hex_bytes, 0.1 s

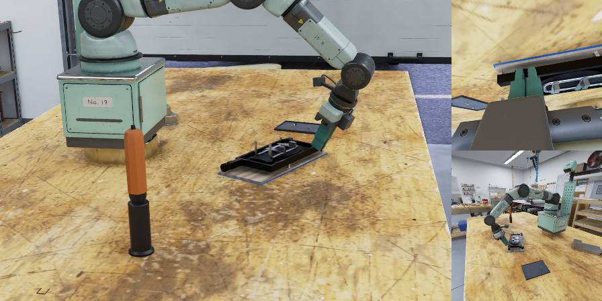R 227 526 1728, -36 88 29, -63 0 -77, 6. Camera 570, -1 30 95, 100 2 0

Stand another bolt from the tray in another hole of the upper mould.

805800809800800800F5A
